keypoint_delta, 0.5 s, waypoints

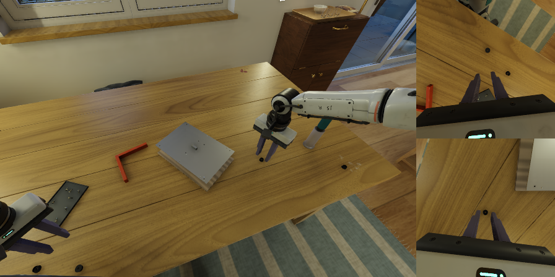R 219 557 390, 0 100 -1, -68 0 73, 32. L -405 521 88, 0 100 0, -55 0 -83, 32. Base. Camera 1355, 0 76 65, 100 0 0

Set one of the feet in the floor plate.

R500499500499501500499500500 L437530446500500499498500501 B500500500
